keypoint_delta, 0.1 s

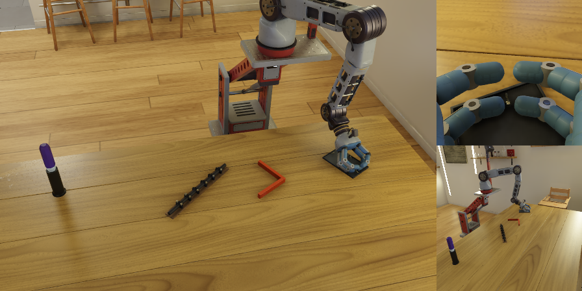R 531 1103 1171, 29 49 -82, -94 1 -33, 7, tips 18 -12 131, 18 11 131, -18 12 130, -18 -13 130. Base. Camera 1125, 0 64 76, 100 -1 0

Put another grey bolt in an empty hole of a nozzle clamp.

R500500500504501501496501498t500498500i500502500m500504501r500499501 B500500500
